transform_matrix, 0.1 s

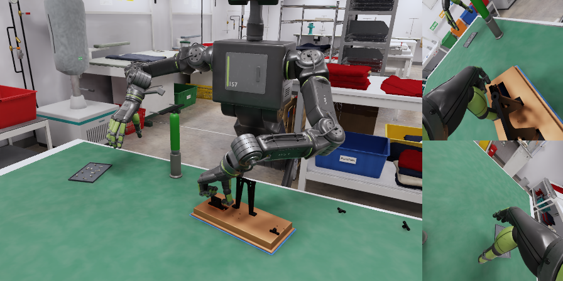R 411 -310 136, 0 0 -100, 100 0 0, 96, tips 15 -12 123, 21 106 124, 4 106 125, -13 107 122, -28 104 102. L 507 85 49, 2 0 -100, 20 98 0, 29, tips 15 -17 107, 16 -77 108, 6 -44 71, -10 -40 63, -22 -40 56. Base. Camera 1268 457 562, -83 -43 -36, -46 89 1
right matrix: -0.002 1.000 0.003 0.411 1.000 0.002 0.004 -0.310 0.004 0.003 -1.000 0.136; gripper: 0.096; thumb: 0.015 -0.012 0.123; index: 0.021 0.106 0.124; middle: 0.004 0.106 0.125; ring: -0.013 0.107 0.122; little: -0.028 0.104 0.102
left matrix: -0.980 0.200 0.016 0.507 0.200 0.980 -0.001 0.085 -0.016 0.002 -1.000 0.049; gripper: 0.029; thumb: 0.015 -0.017 0.107; index: 0.016 -0.077 0.108; middle: 0.006 -0.044 0.071; ring: -0.010 -0.040 0.063; little: -0.022 -0.040 0.056
base: 0.000 0.000 0.000

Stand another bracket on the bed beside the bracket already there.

right matrix: -0.002 1.000 0.003 0.411 1.000 0.002 0.003 -0.310 0.003 0.003 -1.000 0.136
left matrix: -0.980 0.200 0.016 0.508 0.200 0.980 -0.001 0.085 -0.016 0.002 -1.000 0.054; thumb: 0.016 -0.017 0.107; middle: 0.006 -0.044 0.073; ring: -0.010 -0.040 0.065; little: -0.022 -0.040 0.058
